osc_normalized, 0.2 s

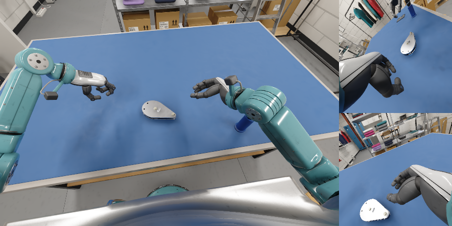R 468 -150 917, 32 77 -56, 85 -49 -19, 26, tips 15 26 124, 21 67 126, 4 67 125. L 536 203 863, 0 0 -100, -36 93 0, 9, tips 17 -30 107, 18 -64 108, 7 -44 74. Base. Head -8 58. Camera 157 -10 1297, 52 -7 -85, -14 -99 0

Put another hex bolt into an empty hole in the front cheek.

[0.031, -0.281, 0.095, -0.162, 0.142, -0.068, 0.53, 0.000, 0.016, -0.003, 0.000, -0.017, -0.003, 0.000, -0.007, 0.000, 0.000, 0.000, 0.000, 0.000, 0.000, 0.000, 0.81, 0.000, 0.000, 0.000, 0.000, 0.000, 0.000, 0.000, 0.000, 0.000, 0.000, 0.000, 0.000, 0.000, 0.000]
